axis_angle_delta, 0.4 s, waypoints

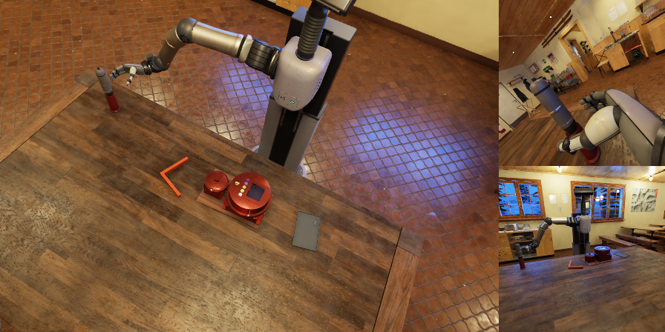R 297 -697 143, 99 1 -13, 1 -100 -2, 70, tips 13 -2 104, 18 80 106, 3 81 105, -10 80 102. Base. Camera 975 199 1168, -49 -17 -85, -48 87 10

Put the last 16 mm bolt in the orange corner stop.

position: -2.4 5.5 0.0; rotation: -0.62 -0.28 0.73 0.1; thumb: 0.0 0.0 0.0; index: 0.0 0.0 0.0; middle: 0.0 0.0 0.0; ring: 0.0 0.0 0.0
base: 0.0 0.0 0.0
